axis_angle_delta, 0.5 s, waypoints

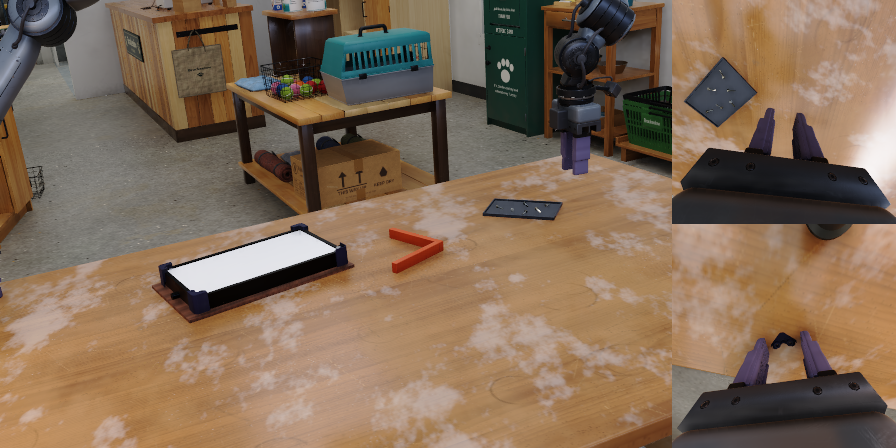R 134 -754 12, 0 1 -100, 65 -76 -1, 46. L 199 387 131, -1 0 -100, 99 11 -1, 28. Base. Camera 1551 -229 583, -93 10 -35, 14 98 -10

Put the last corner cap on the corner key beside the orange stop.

right position: 0.0 0.1 -0.1; rotation: -0.95 0.26 -0.18 0.1; gripper: 3.9
left rotation: -0.91 0.41 -0.03 0.1
base: 0.0 0.0 0.0
